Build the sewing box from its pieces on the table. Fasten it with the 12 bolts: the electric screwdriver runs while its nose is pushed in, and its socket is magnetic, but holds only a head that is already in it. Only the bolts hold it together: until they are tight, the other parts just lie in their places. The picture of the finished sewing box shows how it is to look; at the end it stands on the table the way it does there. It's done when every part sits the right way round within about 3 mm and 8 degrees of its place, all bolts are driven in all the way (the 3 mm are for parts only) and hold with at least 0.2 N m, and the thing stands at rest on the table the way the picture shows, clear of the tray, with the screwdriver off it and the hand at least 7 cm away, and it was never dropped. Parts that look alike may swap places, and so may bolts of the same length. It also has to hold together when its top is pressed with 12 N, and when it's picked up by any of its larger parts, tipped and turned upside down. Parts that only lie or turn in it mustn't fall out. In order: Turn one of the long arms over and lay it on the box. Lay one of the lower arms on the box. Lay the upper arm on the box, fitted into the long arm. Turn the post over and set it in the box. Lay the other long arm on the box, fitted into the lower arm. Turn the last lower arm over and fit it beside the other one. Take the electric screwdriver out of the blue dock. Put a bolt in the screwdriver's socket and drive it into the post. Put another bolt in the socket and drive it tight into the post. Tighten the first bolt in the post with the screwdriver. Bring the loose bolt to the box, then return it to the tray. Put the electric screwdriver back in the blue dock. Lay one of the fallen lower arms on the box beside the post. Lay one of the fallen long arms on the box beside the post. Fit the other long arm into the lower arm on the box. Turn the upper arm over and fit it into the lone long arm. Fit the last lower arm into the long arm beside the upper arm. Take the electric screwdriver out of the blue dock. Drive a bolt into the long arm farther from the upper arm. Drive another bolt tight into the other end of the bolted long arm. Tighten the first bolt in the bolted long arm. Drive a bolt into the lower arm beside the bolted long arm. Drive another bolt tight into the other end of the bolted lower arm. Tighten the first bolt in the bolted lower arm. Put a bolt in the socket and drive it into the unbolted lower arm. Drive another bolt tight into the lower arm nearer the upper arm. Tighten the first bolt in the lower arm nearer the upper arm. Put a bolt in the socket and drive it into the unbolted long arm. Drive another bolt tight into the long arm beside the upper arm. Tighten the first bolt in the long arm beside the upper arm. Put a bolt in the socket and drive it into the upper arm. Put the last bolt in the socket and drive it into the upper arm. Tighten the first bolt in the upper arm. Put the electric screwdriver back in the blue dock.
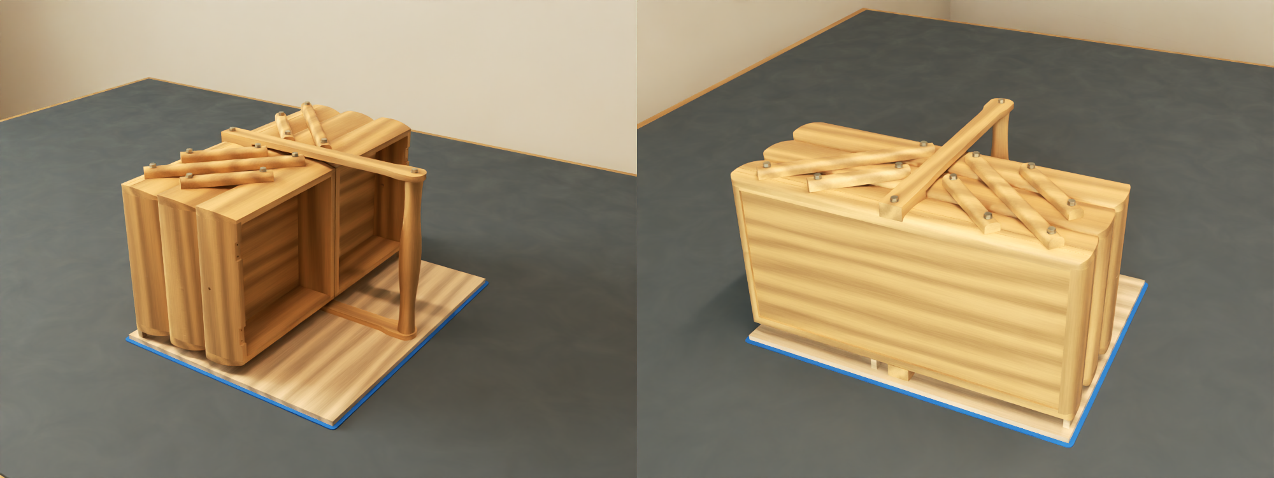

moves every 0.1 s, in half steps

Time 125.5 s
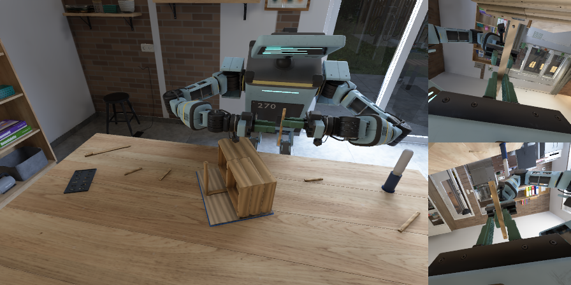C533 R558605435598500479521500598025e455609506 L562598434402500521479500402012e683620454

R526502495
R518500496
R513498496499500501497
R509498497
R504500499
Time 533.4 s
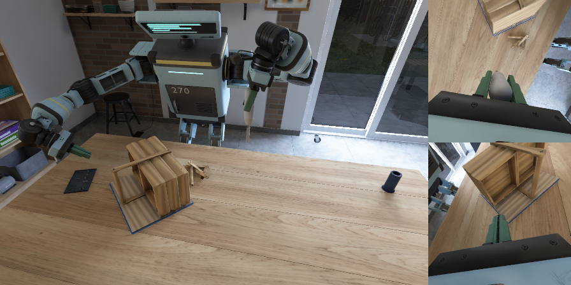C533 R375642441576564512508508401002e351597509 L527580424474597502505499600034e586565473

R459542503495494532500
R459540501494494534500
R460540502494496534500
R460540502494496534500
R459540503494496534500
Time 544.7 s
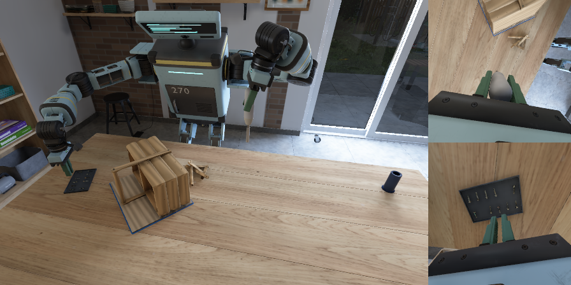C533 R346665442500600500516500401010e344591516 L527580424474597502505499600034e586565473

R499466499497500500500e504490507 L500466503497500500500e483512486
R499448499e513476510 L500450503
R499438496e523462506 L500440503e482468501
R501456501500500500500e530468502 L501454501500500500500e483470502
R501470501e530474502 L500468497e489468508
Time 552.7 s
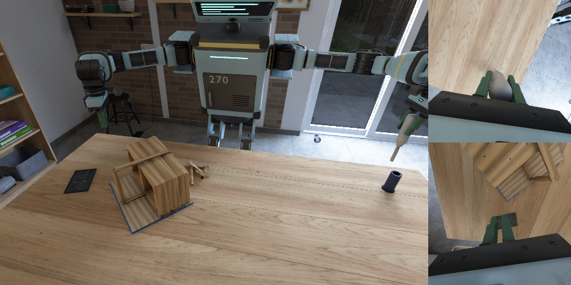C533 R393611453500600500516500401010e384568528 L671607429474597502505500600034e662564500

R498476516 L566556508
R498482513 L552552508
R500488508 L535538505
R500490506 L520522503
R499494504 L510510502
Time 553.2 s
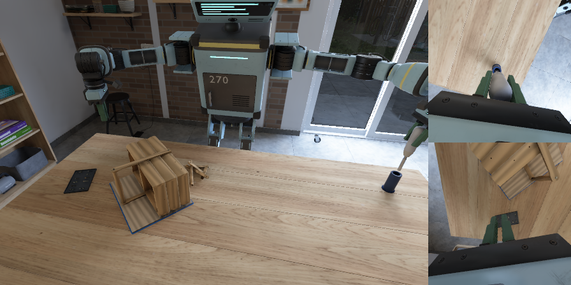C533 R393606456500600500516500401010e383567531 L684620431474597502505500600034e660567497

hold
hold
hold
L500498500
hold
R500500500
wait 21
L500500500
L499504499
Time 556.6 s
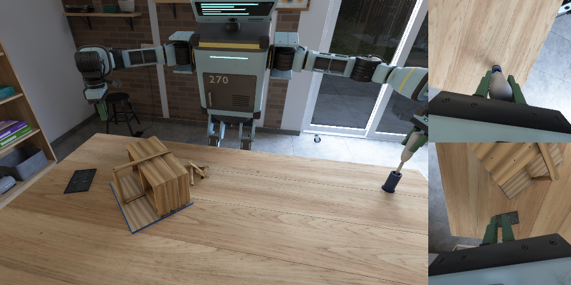C533 R393606456500600500516500401010e383567531 L684626431472596502505500600034e660569496

L500540500
L499542499
L500542500
L501538501
L500530500
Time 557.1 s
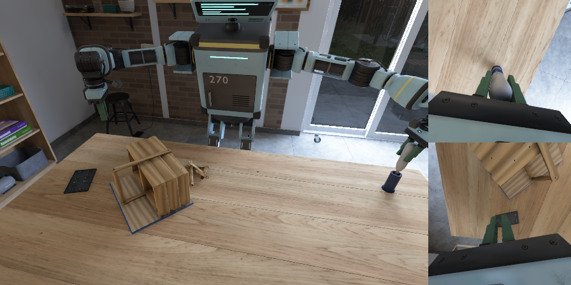C533 R393606456500600500516500401010e383567531 L684638431472596502505500600034e659572494

L500520500
L500510500
L500504500
hold
hold
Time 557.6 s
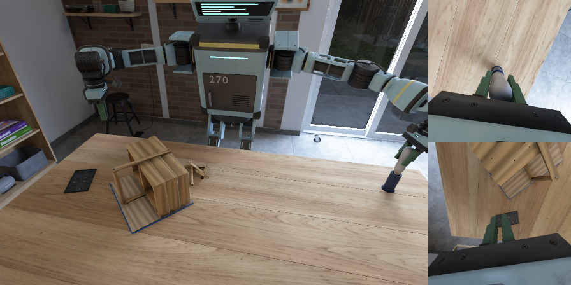C533 R393606456500600500516500401010e383567531 L684641431472596502505500600034e658574493

hold
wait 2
L500498500501500501500
hold
hold
L499500501
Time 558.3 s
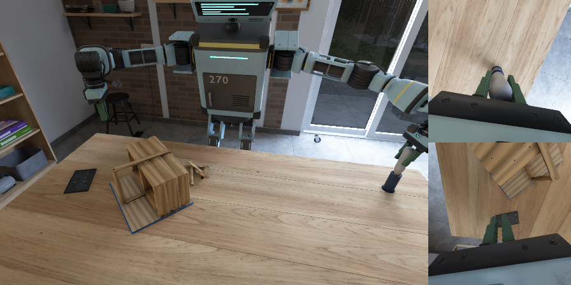C533 R393606456500600500516500401010e383567531 L684641430472596502505499600034e657574492

L500502503
L501504501
L500504500
L499502499
L500502500
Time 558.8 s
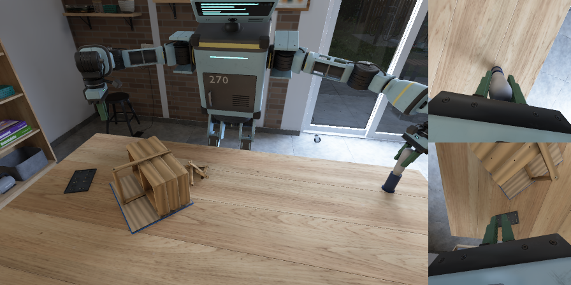C533 R393606456500600500516500401010e383567531 L684643431472596502505499600034e657575492

L500502500
L500504500
L500504500
hold
hold
L497500500
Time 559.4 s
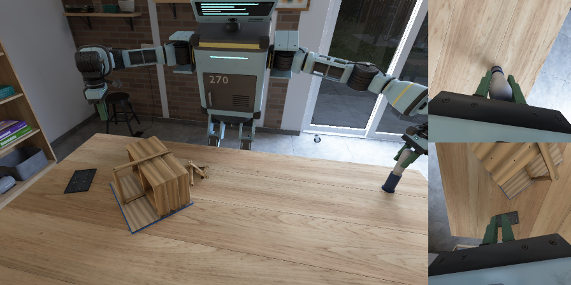C533 R393606456500600500516500401010e383567531 L684644431472596502505499600034e657575492

hold
L497500500499500501500
hold
hold
Le497522503
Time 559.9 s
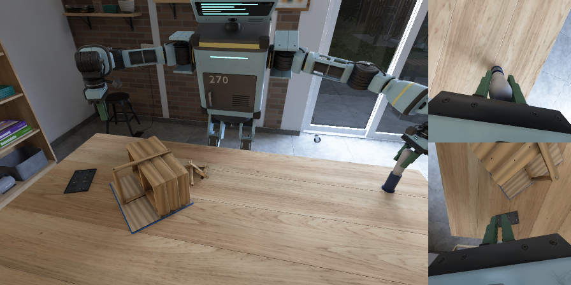C533 R393606456500600500516500401010e383567531 L684644431472596502505500600034e657575492

hold
L497502500499500501522
hold
hold
hold
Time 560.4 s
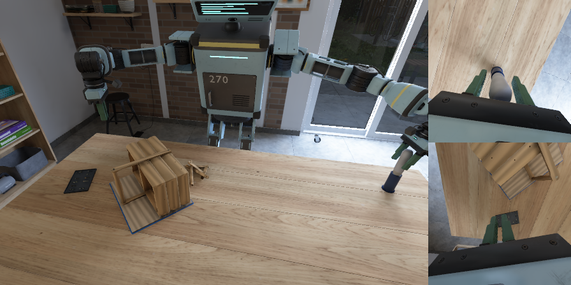C533 R393606456500600500516500401010e383567531 L684644431472596502505500600056e657578493

hold
L503494500
L506486500
L508472500
L511458500501500501503
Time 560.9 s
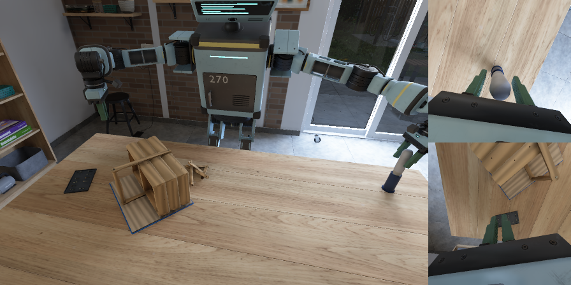C533 R393606456500600500516500401010e383567531 L685641431472596502505500600056e657577493

L516450499
L517450500
L514452500
L514452500
L511460497
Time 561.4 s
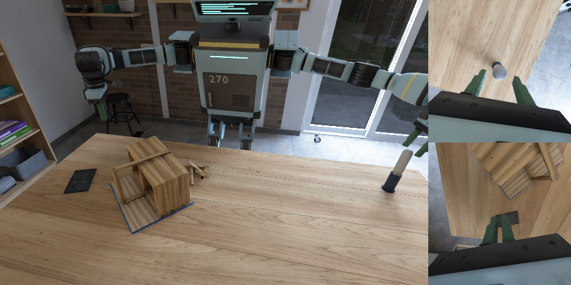C533 R393606456500600500516500401010e383567531 L689627431471596502505500600059e656572489

L507472499500500500504
L503486500
L503494500500500500497
hold
hold
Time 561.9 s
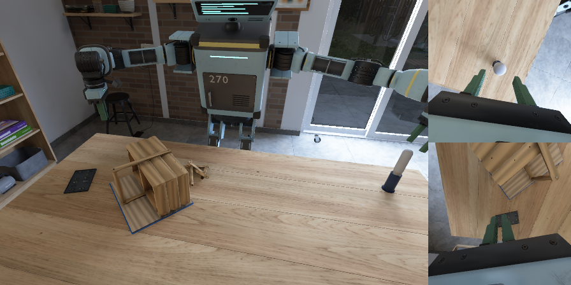C533 R393606456500600500516500401010e383567531 L690623431471596502505500600060e654570487

hold
hold
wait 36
L499498501
L496494501500498497500
L487488501500494497500
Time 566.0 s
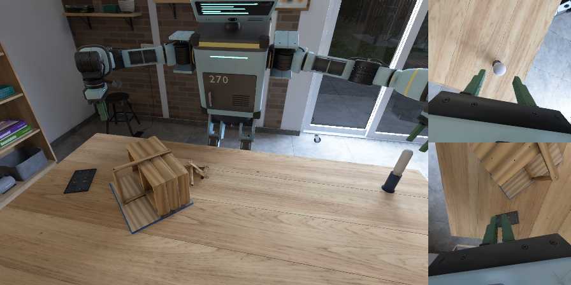C533 R393606456500600500516500401010e383567531 L689622431472596502504499600060e656571489

L472486502499490499500
L459488506500486497500
L446490510500480494500
L435494510500476494500
L425498511500474494500
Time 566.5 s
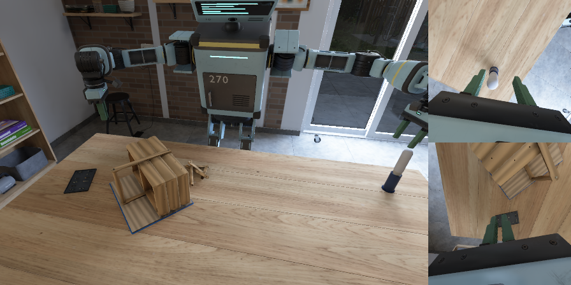C533 R393606456500600500516500401010e383567531 L676620432478597497487500599060e664566505

L412502515500470494500
L402504516502464493503
L398506518502464493500e508486531
L398508518504464493492
L399508516504464493500
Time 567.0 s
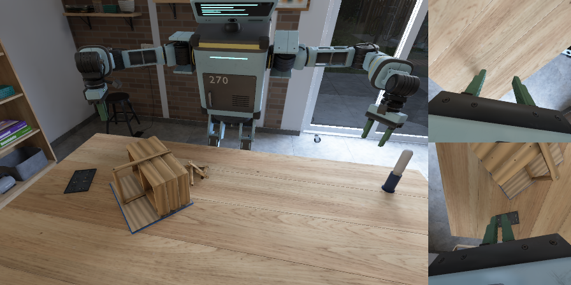C533 R393606456500600500516500401010e383567531 L649621436487599494455500589055e666560516

L399510516504464493494
L398514518504464493500
L399512519506462494497
L401512518506462494500
L402514516507464493497
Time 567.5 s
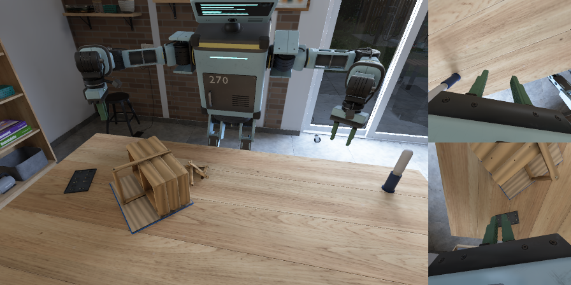C533 R393606456500600500516500401010e383567531 L621624441496600495427500569045e665564510

L401514518509464495500
L401516521509464495497
L399516519509464495500e463544430
L399518519507462496497
L399518519509462497500
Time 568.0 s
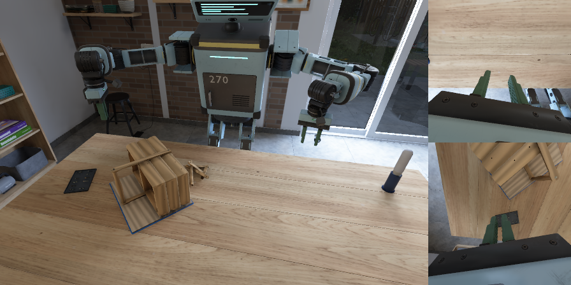C533 R393606456500600500516500401010e383567531 L593629445502600502408500540039e656576491

L399520522511464497497
L399518519509464497500
L398520521509464497497
L399520522510464499500e426538443
L399520522510464499500
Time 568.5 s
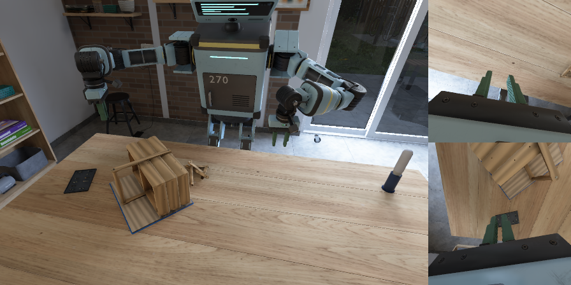C533 R393606456500600500516500401010e383567531 L565634450501599512400501507033e638589473

L398520521508464500500
L396520522510462502497
L398522521510462502507
L396524519508464503500
L396524519508464503500
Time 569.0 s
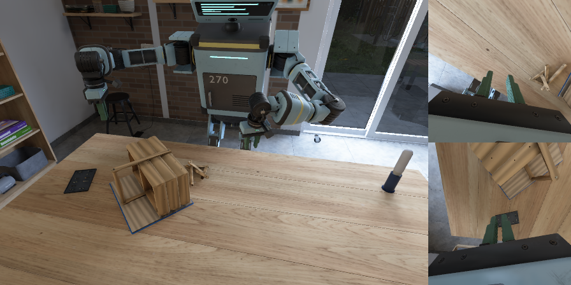C533 R393606456500600500516500401010e383567531 L537640455495598520404501473030e616600463

L398524521508464503500e424528487
L398526521508464506500
L399526519508464506500
L399528519508464506500
L398528518506464506500
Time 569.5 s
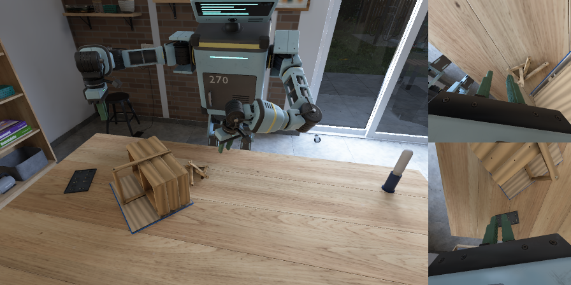C533 R393606456500600500516500401010e383567531 L509648460483595525419501442030e595608461

L398530518507464507500
L399532516507464507500
L401534515505464509500e436522520
L406536515504466507500
L423536510503472506500
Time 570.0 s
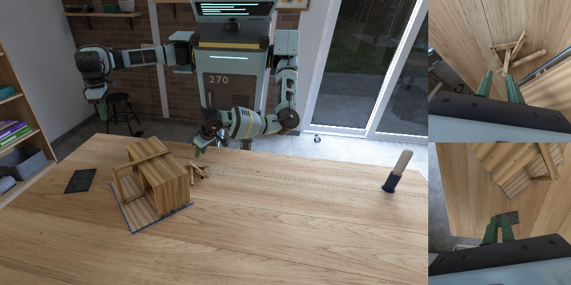C533 R393606456500600500516500401010e383567531 L482657464470593523442501419030e575615466

L443532507503478506500
L466524502500488506500
L486516500499494504500
hold
L500502497500500500500
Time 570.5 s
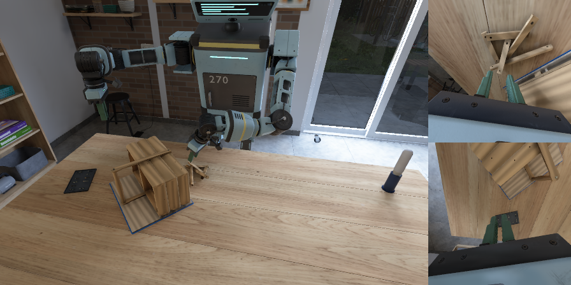C533 R393606456500600500516500401010e383567531 L476661464466592520449500414030e570618470

hold
L500498500
hold
hold
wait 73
L500502500500500500503
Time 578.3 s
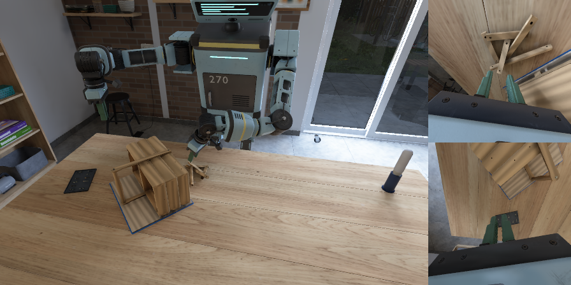C533 R393606456500600500516500401010e383567531 L476661464466592520449500414030e570618470

L499506501
L496512501500500500495
L493520504
L490528507500500500495
L490528507
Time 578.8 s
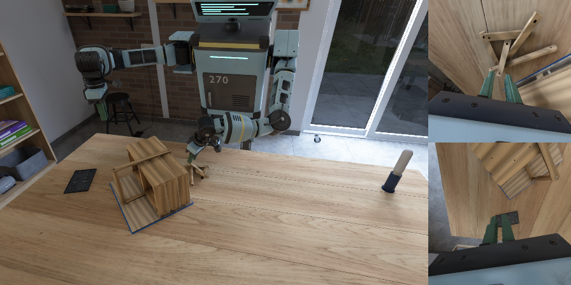C533 R393606456500600500516500401010e383567531 L474665465466592521449500414023e568619471

L493522504
L496514504
L497510503499498499497
L499508501
L497506500500500500500
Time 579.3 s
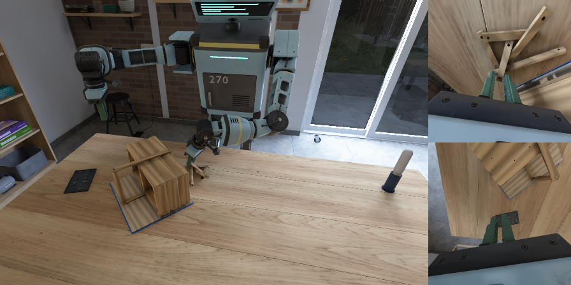C533 R393606456500600500516500401010e383567531 L473670466466592520449500414020e567620473

hold
L500500500
L500500500500500500495
hold
L500500500500500500495
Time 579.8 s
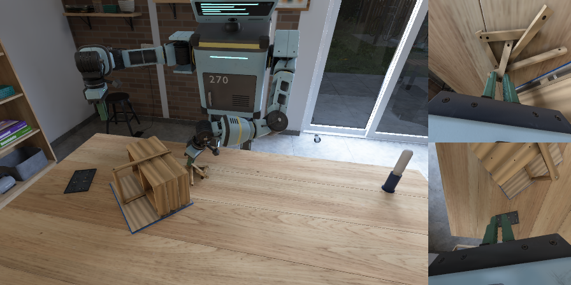C533 R393606456500600500516500401010e383567531 L472670466466592520449500414015e566621473

hold
L501500499500500500496
hold
L500500500
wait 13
R506494500500500497500 L500496500
R514488500502502493500 L500488500
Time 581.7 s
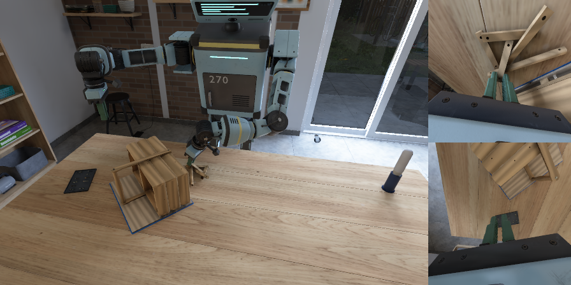C533 R394605456501600500516500401010e383567530 L473669466466592520449500414013e566620473

R531480501503504486500 L501478499500500503500
R547476502503506477505 L503470500501500504500
R564474503502506470500 L507456499504498507500e520492486
R573476504503508466504 L510444499508496511500
R581482506504508463500 L516434496512494519500
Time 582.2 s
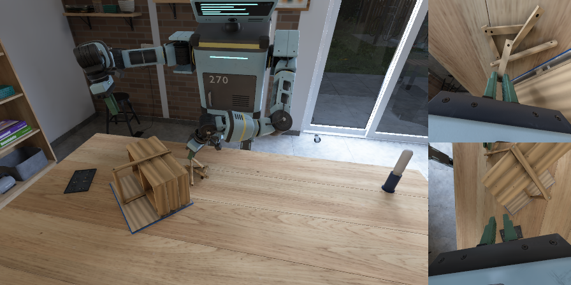C533 R408599457523597502511500401016e384567529 L474659466460589522450499413013e571619470

R582486504502510462505 L520430495514492523500
R582488504501510463500 L526428492515492524500
R582490504501508463505 L528426492515492527500
R581494503501508463500 L530428494515492527500e558506503
R581494503501510463506 L531428492515492527500
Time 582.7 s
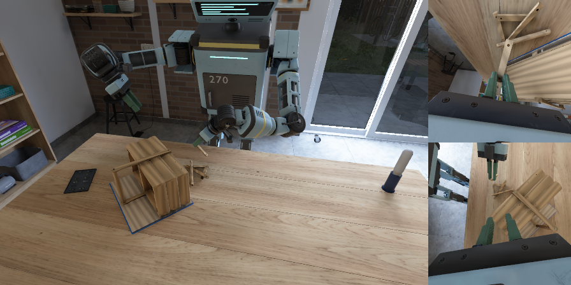C533 R430596459554584501502500400026e383571530 L481640464439574528458500409013e585621471

R581496503499510462500 L534428489514494529500
R581498503499508462505 L536428488514494529500
R579498502498508463500 L536428488514492529500
R579496502497508462500 L534428487512492527500
R578496500497510462500e500520514 L534428487511492529500
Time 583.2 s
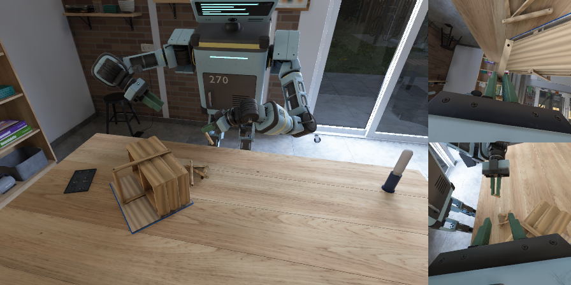C533 R452595460580560495494500400037e383577534 L491620461420551530464500407013e599623474

R576496499495510463500 L537428487511492529500
R576496499495510463500 L537426487512492530500
R576498499495508463505 L534428487512492530500
R578496497492508463500 L531426486509492530500
R576496496494510465500 L527424488509492530500
